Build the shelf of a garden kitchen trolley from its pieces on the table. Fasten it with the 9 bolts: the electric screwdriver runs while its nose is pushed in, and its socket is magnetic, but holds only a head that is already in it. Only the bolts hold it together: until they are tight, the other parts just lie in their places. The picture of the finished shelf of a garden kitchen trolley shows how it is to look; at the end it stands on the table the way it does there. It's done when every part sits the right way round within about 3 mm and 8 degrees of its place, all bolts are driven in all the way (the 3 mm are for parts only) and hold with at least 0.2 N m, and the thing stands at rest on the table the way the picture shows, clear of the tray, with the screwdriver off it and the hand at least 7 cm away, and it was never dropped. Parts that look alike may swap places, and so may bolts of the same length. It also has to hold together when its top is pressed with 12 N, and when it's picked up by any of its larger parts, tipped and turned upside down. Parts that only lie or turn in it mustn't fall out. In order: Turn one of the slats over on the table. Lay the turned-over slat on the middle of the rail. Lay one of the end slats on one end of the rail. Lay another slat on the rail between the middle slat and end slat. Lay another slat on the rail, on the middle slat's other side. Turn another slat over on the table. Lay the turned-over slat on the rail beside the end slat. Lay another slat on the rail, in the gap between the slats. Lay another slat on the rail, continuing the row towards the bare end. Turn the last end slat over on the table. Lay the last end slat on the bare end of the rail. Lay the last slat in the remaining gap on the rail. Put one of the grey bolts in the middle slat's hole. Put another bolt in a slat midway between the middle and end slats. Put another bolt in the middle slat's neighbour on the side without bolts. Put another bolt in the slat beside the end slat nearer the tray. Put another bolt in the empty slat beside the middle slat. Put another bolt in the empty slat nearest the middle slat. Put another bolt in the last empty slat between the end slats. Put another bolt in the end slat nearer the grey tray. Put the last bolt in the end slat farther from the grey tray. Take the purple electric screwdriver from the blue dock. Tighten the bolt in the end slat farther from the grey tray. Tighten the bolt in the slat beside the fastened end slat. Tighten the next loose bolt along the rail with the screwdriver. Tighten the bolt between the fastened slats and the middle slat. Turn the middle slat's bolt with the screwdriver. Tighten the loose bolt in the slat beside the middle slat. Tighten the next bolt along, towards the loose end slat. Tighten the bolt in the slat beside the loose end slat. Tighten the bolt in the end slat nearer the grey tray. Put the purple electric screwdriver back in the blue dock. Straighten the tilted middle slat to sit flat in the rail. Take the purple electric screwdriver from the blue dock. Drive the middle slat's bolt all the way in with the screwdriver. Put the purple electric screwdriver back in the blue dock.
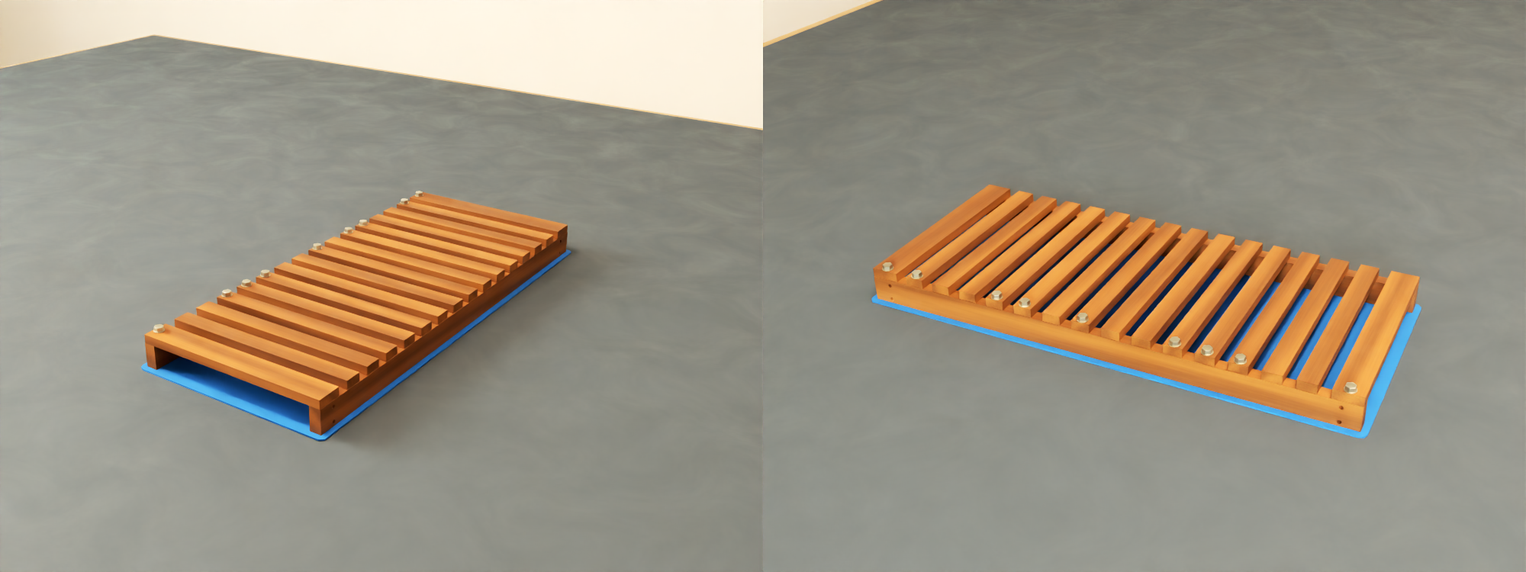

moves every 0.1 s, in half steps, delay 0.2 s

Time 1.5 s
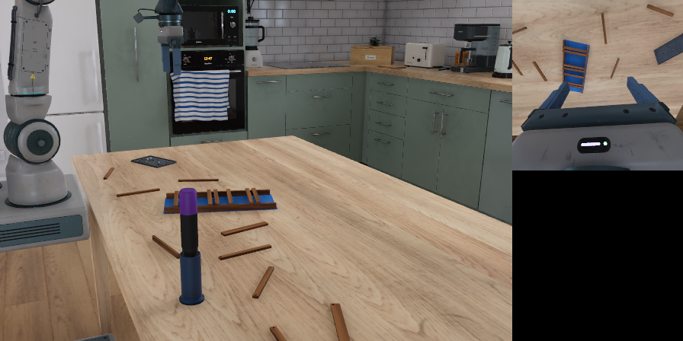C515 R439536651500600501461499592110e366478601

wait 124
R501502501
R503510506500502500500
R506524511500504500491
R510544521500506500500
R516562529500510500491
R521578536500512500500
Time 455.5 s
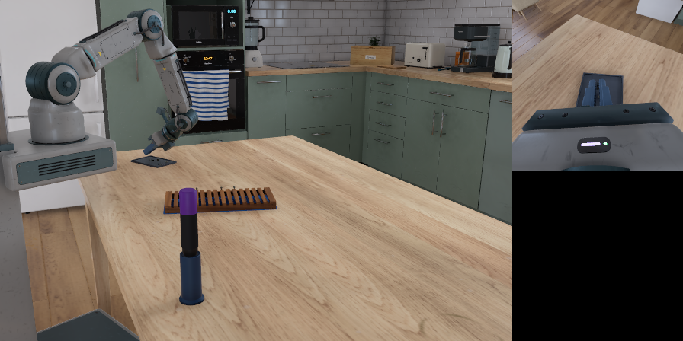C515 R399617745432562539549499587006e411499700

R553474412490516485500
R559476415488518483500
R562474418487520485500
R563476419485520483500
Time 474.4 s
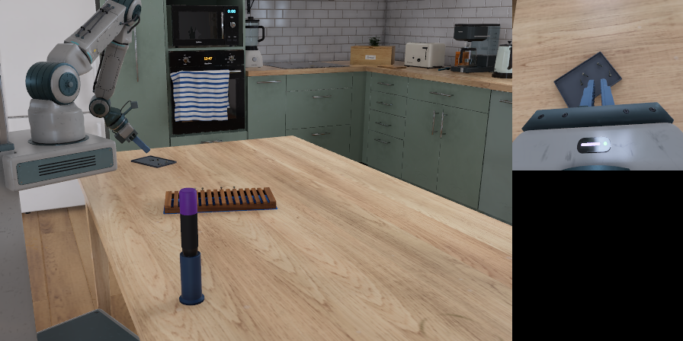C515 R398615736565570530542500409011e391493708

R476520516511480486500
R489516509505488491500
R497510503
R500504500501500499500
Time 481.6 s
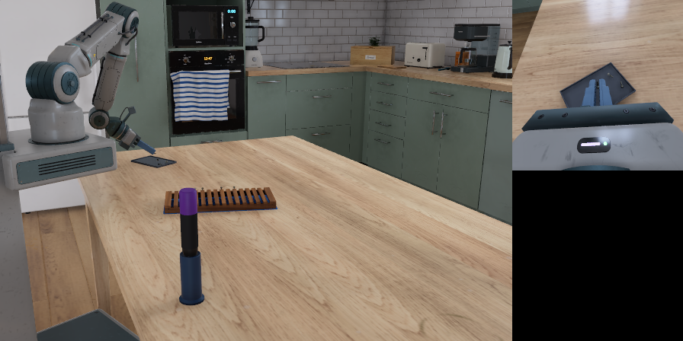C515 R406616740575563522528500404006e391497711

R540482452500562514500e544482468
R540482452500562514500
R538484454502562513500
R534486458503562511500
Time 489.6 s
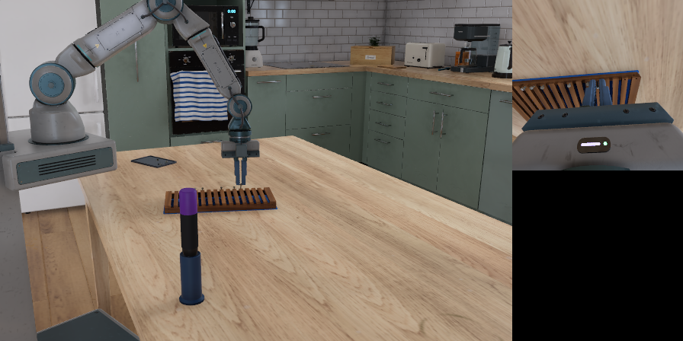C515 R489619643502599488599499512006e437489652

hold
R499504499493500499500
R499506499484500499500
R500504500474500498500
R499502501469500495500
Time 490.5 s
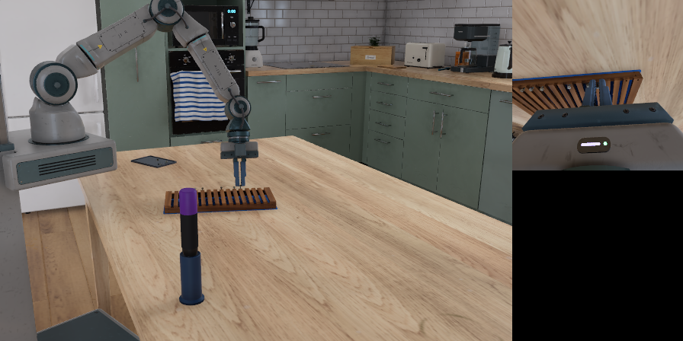C515 R489620643505593464599500513006e432497676

hold
hold
hold
hold
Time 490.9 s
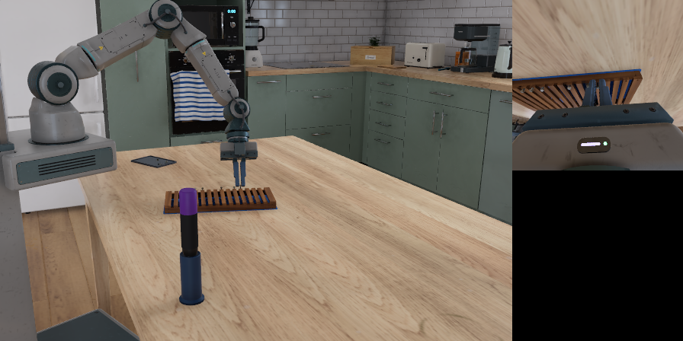C515 R489620644506590457599499513006e431499679

hold
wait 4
R501502499
R501506499
R501508499
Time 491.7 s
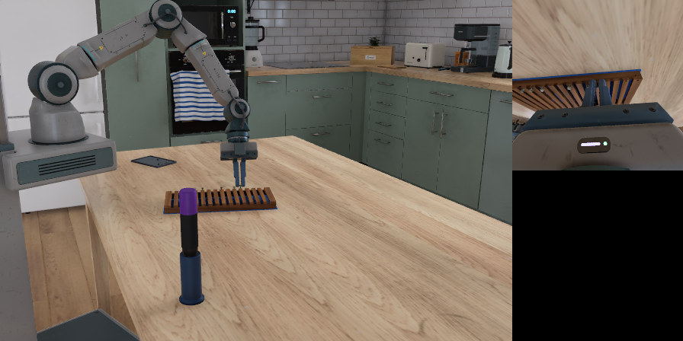C515 R489620644506590457599499513006e431499679

R501506499
R499504499
R497504500
R499504501
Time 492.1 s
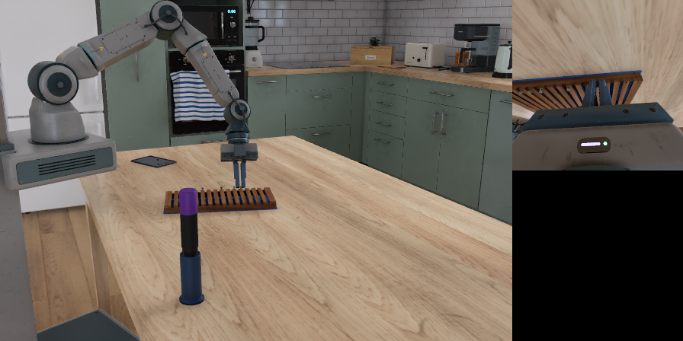C515 R489621644507590457599499513006e431500679

R500504503
hold
R497504503
hold
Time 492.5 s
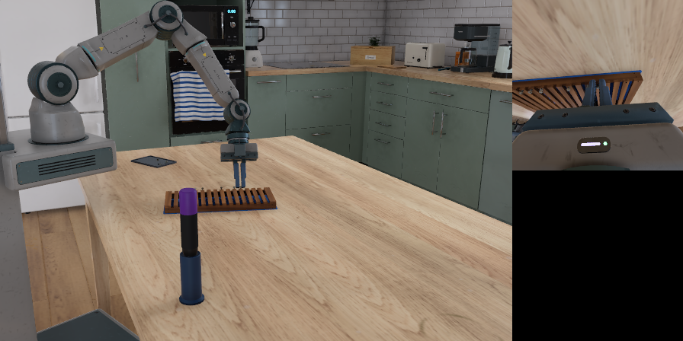C515 R489621644506590457599499513006e431500679

R499504501
R501504501
hold
R504504501
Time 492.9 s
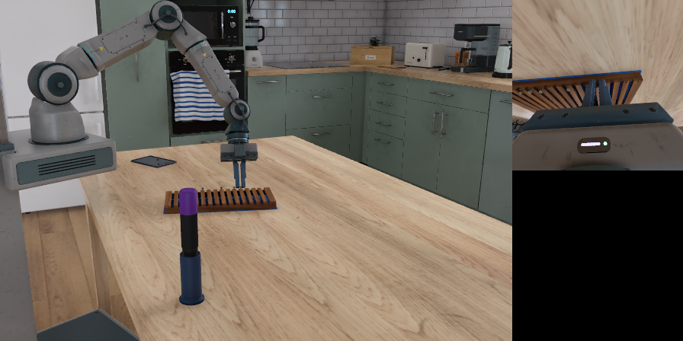C515 R489621644506590457599499513006e431500679

hold
hold
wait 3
R501504501500500506500
R501502501499500513500
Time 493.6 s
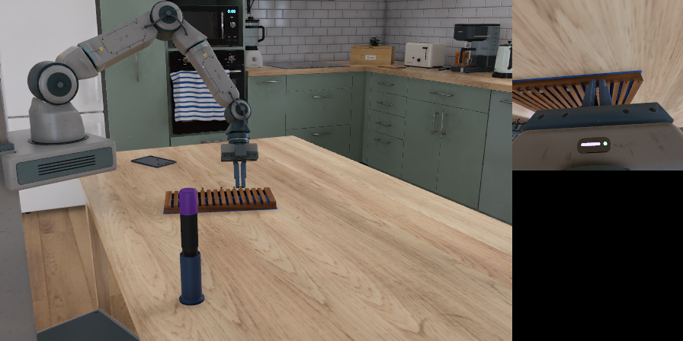C515 R489621644506590457599500512006e431500679

R501502501500500511500
R500502500502500504515
R500500500500498500504
hold
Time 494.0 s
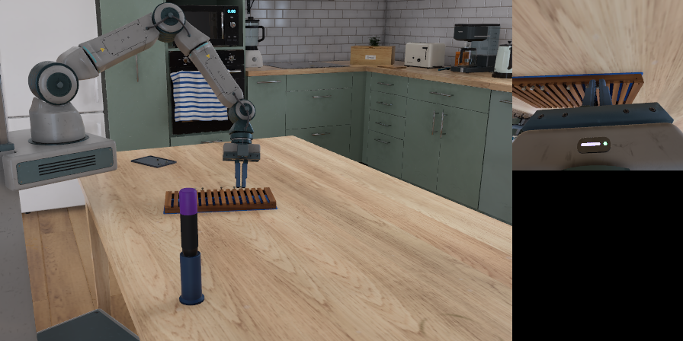C515 R489621644499590456599506512006e433501677

hold
hold
R500498500
hold
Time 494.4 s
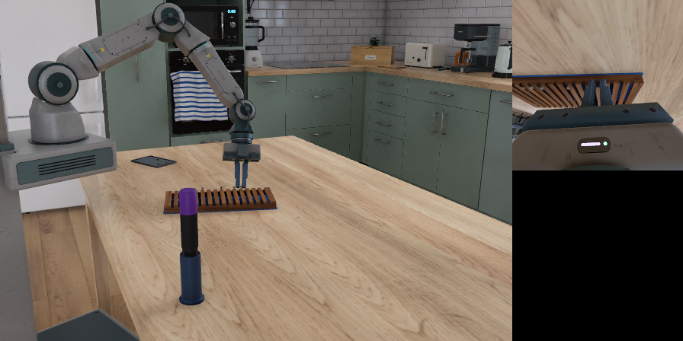C515 R489621644500590456599506513010e433501678

hold
hold
hold
hold
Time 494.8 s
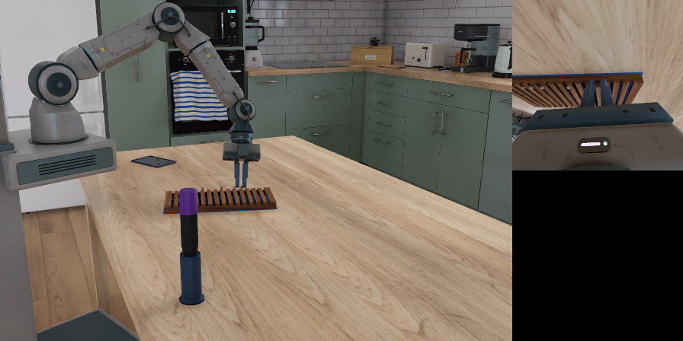C515 R489621644500590456599506513010e433501678

hold
hold
hold
hold
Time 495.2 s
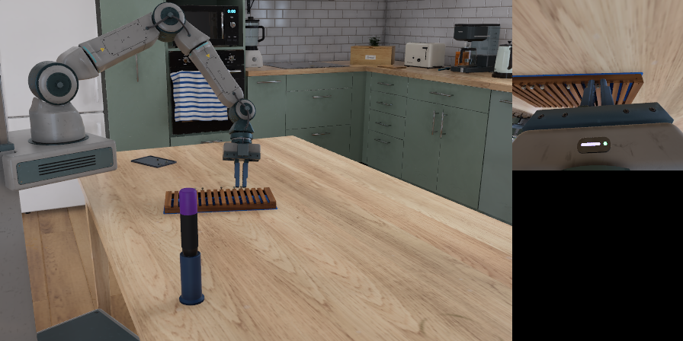C515 R489621644500590456599506513010e433501677

hold
hold
hold
hold
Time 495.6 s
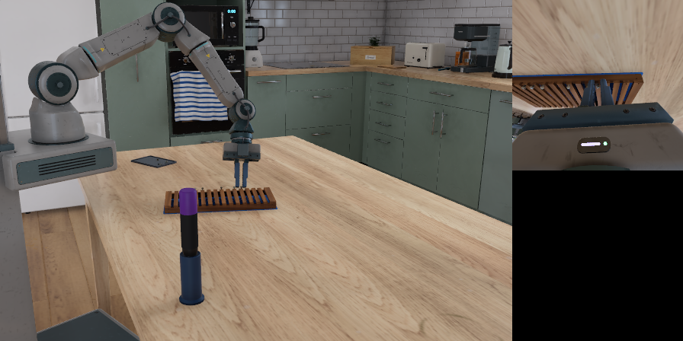C515 R489621644500590456599506513010e433501677

hold
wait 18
R500494500e501492490
R500486500
R496474504503496500500
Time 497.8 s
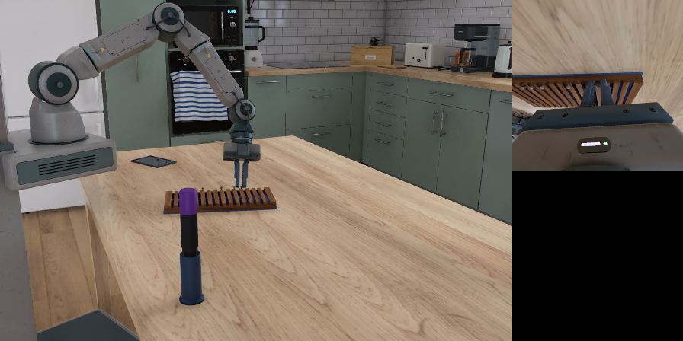C515 R489621644500590456599506513010e433501677

R490466516506490500500
R477462533510478501500
R464464549516466504500
R454470566520454508500
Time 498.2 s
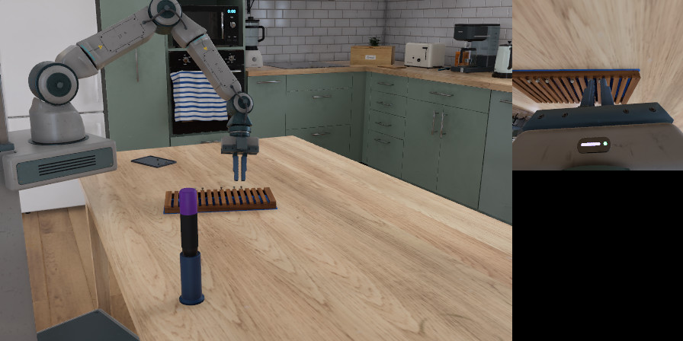C515 R487614647503592460598506521010e429493675

R445476578523446511500
R444480582524444512500
R445480581524442515504
R447482579523442519500
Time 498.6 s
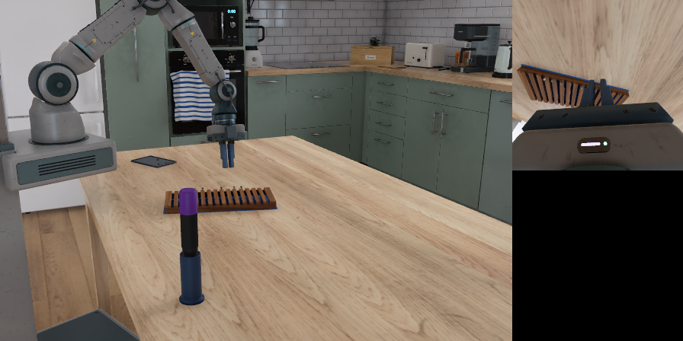C515 R476609663509597478582505556010e421479669

R448484578520442522497
R450488576516442524500
R452490576515442525500
R451494578513442527500
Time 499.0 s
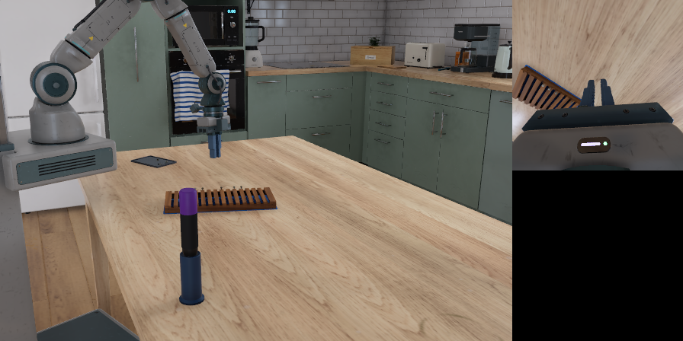C515 R465605680501600494550505586011e421474660

R450496576511442527500e528522488
R448498578506442528500
R450502579505442530500
R450508579502442530500
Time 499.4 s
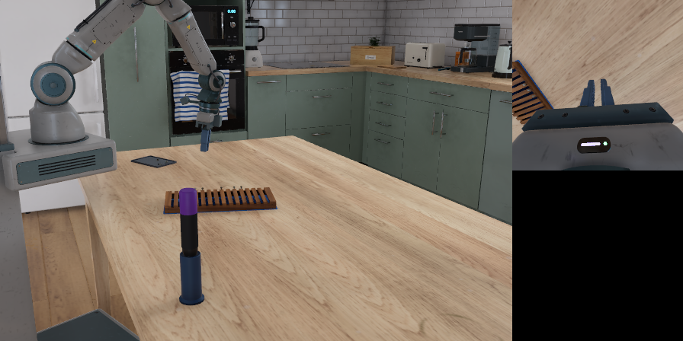C515 R454604697483599498508503600011e426478658

R450514576498442528500
R447516576494442527500
R447520576491442527500
R445522578488444524500
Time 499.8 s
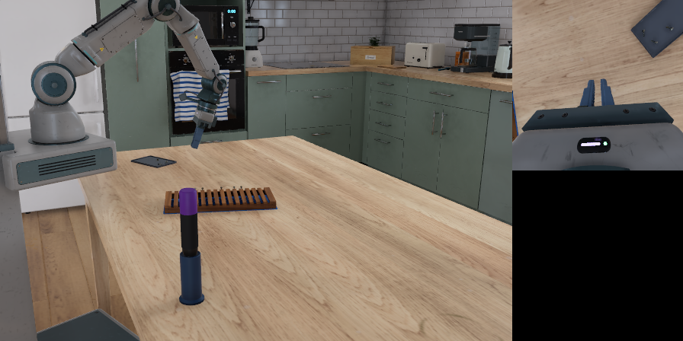C515 R443606713466593486465501594011e431490669

R444522579486444523500
R444520579485444522500
R443522578482446519500
R445524578479448516500
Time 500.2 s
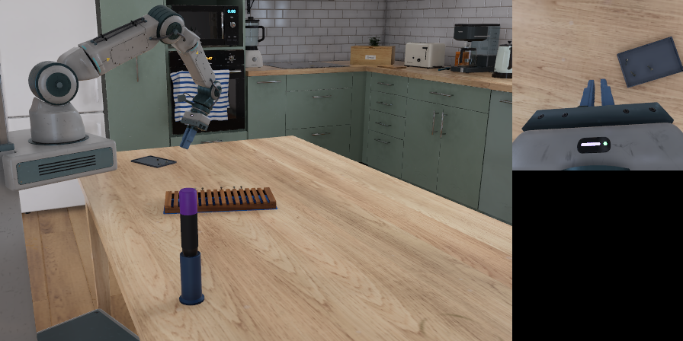C515 R432611730461584462430500571011e428508689

R450528576481452515500
R459530563485460510500
R471530547487470505500
R484522529493482502500
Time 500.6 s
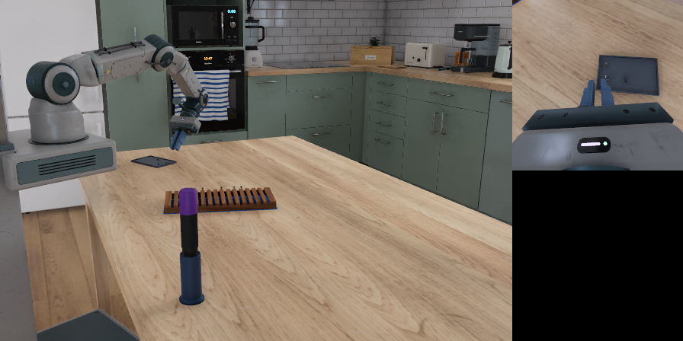C515 R421616746470573439410499543011e415531709

R493516513496492502500
R500508503
hold
hold
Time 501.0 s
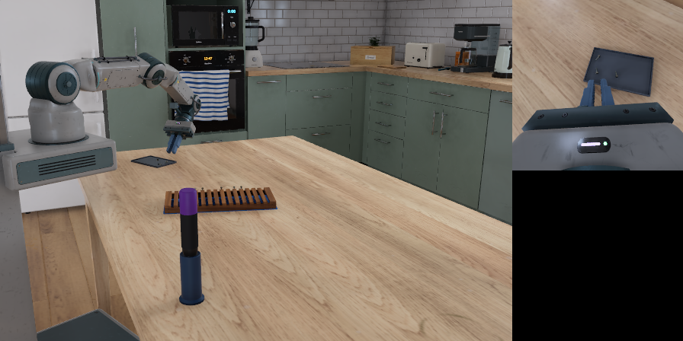C515 R419620750474570433406499535011e409541714

hold
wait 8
R498500496500498500500
R495502487500496500500
R492508473500490500500
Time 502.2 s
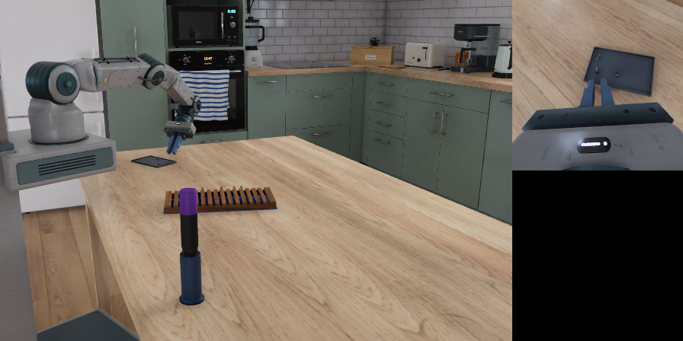C515 R419620750474570433406499535011e409541714

R488512464500486500500e518460487
R488514464501486501500
R488514469501488501500
R492516479500492500500
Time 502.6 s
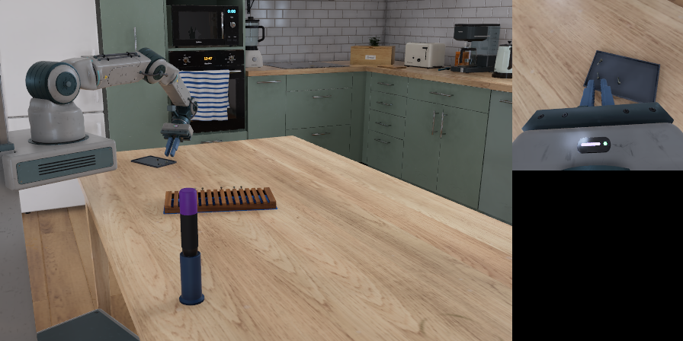C515 R417622744479570432404499528011e412533711

R496512490
R498512496
R500508497
hold
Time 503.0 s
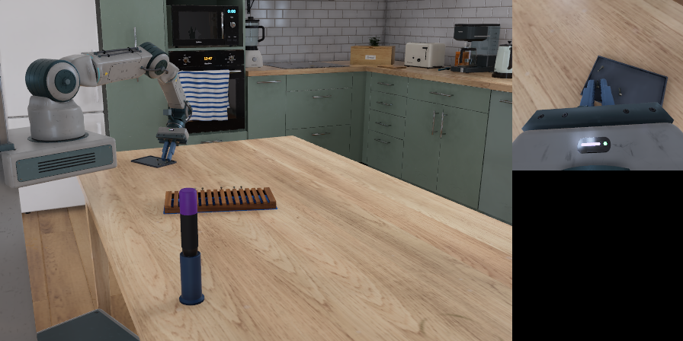C515 R415625740483570431403499523011e413532711

R501504499
hold
R500504500
hold
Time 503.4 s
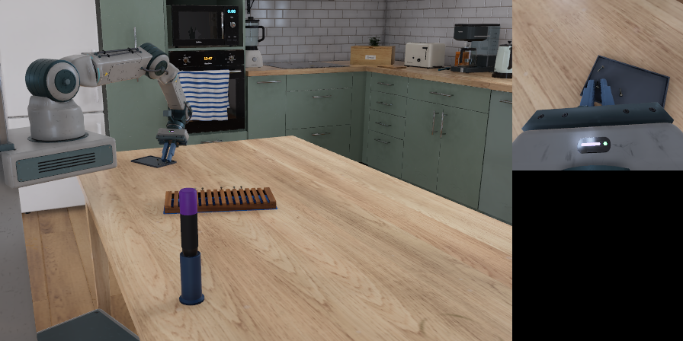C515 R415625740483570431403499523011e413532711

R499504499500500500489
hold
hold
hold
hold
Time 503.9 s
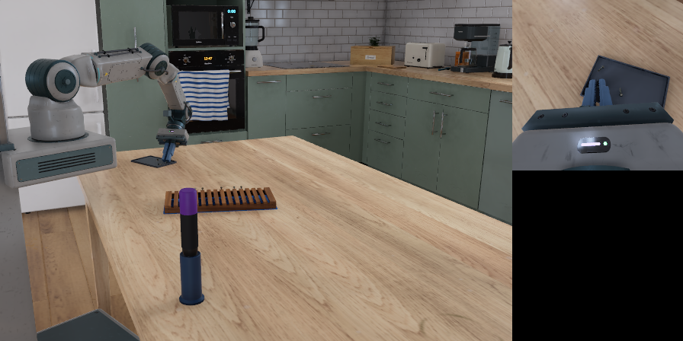C515 R415625740483570431403499523006e412532711

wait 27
R500502500
R499496499
R500486497503502500500
R505472491503506500500
R514464483504512498500
R526460472508524497500
R540462458513538495500
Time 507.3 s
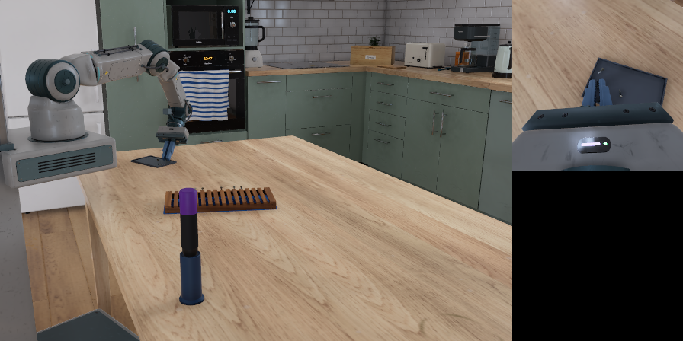C515 R416621739481571432403499526006e415526708

R551468444517548494500
R555472436520554491500
R558476436520558488500
R558478436517560485500e546432400
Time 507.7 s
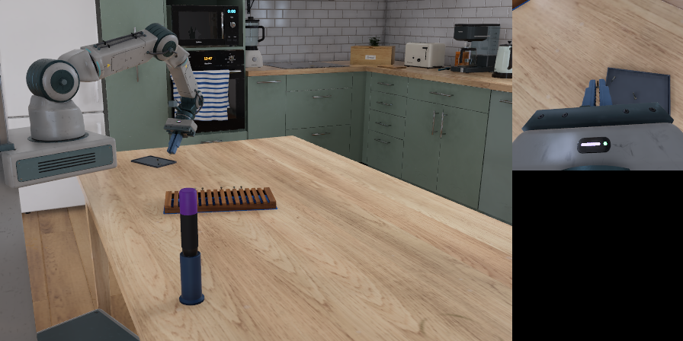C515 R425614729467578447415499552006e427510692

R558480439515558484500
R556478441514558483500
R555480439512558481500
R556482438508558480500
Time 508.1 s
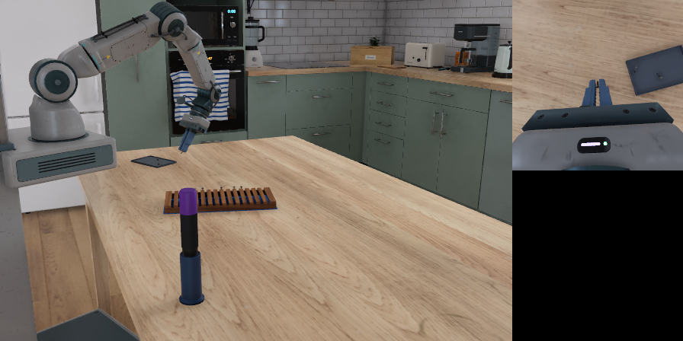C515 R437610716459588474445499583006e434495672

R558484439507558479500
R556486441505558477500
R556488441502558477500
R558492439501556479500
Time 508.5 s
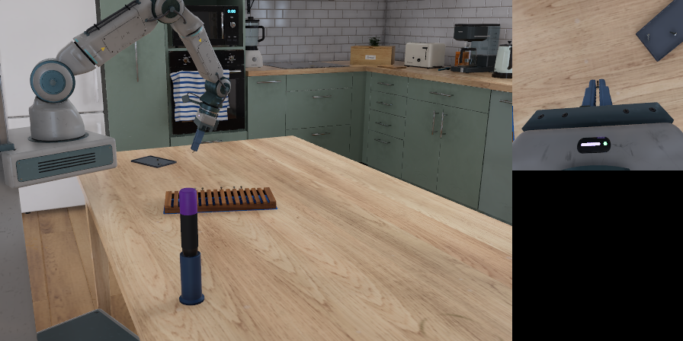C515 R450606703467594496484499599006e432484658

R559498438498556479500
R559502435494558478500
R559504435491558478500
R561506433490558479500e491490497
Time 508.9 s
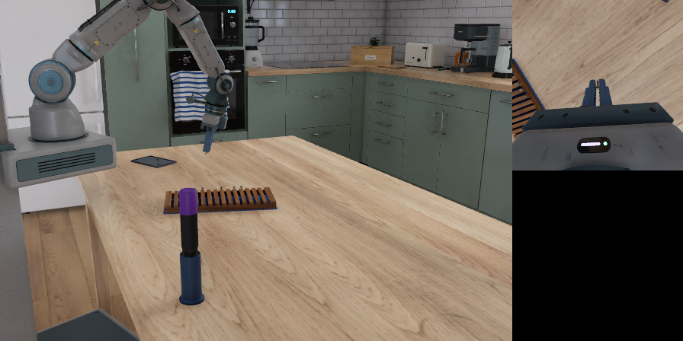C515 R462605689483598506526498596006e429477652

R563508430488558480500
R566510430487556482500
R568512432485556483500
R568514429484556485500
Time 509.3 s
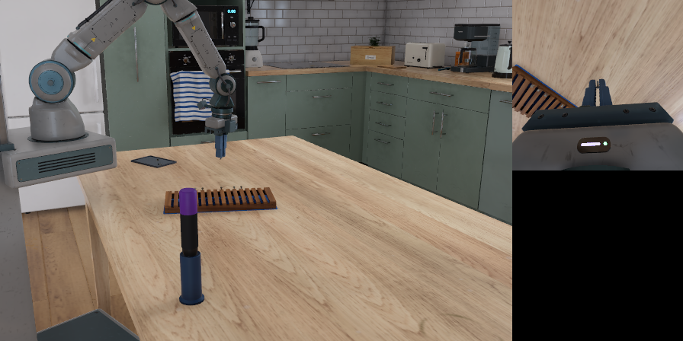C515 R475606674500600502564499576006e428477653

R569518425483554486500
R567518423480552489500
R567520423480550492500
R565520429483544495500
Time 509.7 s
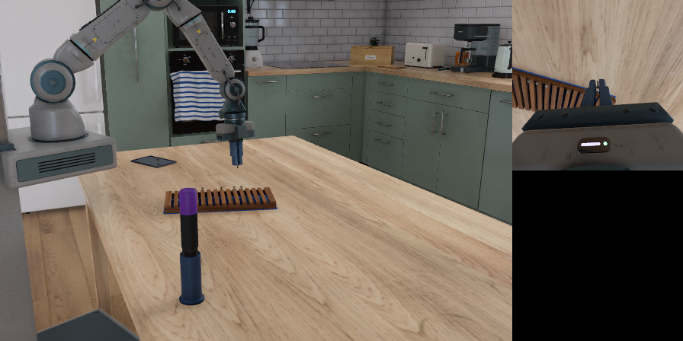C515 R490609658508599489589498545006e432484659

R551522444487534496500
R534520464490524496500
R518514481494514497500
R510508493
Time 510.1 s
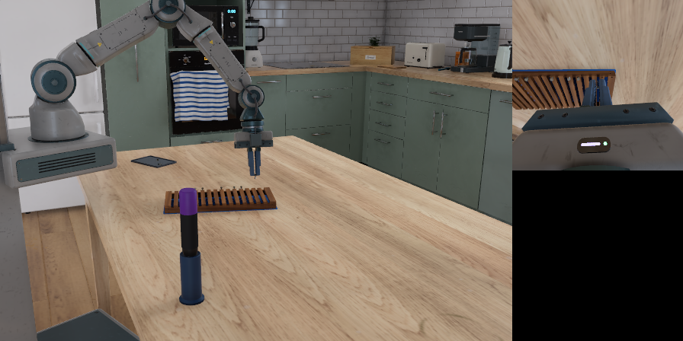C515 R502614644505597476599499517006e438495663

R503504497499502499500
hold
hold
hold
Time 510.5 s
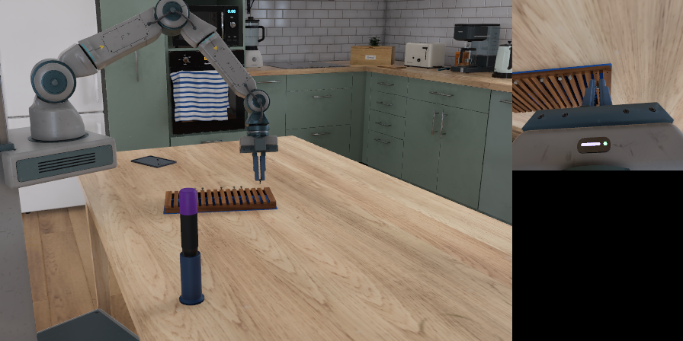C515 R504615643505596473599498512006e438497664

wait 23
R500502500
R497506503
R496512507
R497514509
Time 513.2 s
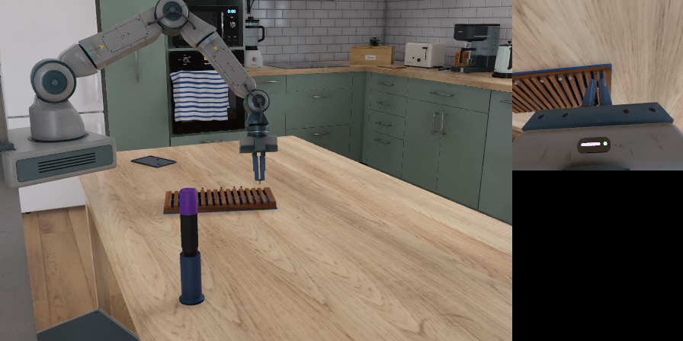C515 R503616643506596473599498512006e438497664

R497514509
R499510507
R499508504
hold
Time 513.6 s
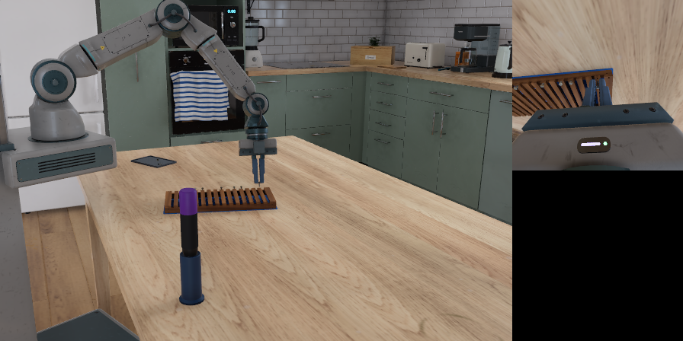C515 R503619644505596473599498512006e439499665

R500504500
R501504499
R500504497499500501500
R501504496492500500500
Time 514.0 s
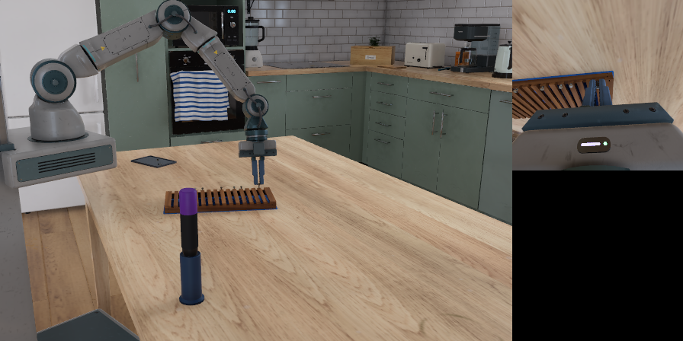C515 R503619645506596473599498512006e439499665

R500504497484500499500
R500504500476500496500
R500502500469500495500e482540568
R500502500463500495500
